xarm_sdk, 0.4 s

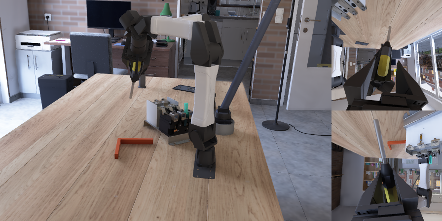R 379 -47 959, 4 85 -52, -97 -8 -21, 30. L 363 21 1009, 20 -78 -59, 98 12 18, 57. Camera 65 1336 1302, 12 -94 -33, -99 -14 3
right.set_servo_cartesian([378.8, -46.9, 959.1, -157.8, 55.8, -66.6])
right.set_gripper_position(341)
left.set_servo_cartesian([363.0, 21.2, 1009.1, 163.4, 52.0, 84.0])
left.set_gripper_position(643)

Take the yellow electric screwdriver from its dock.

right.set_servo_cartesian([376.2, -47.3, 957.3, -158.3, 55.4, -66.5])
right.set_gripper_position(228)
left.set_servo_cartesian([363.1, 21.3, 1009.3, 163.4, 52.0, 84.0])
left.set_gripper_position(641)
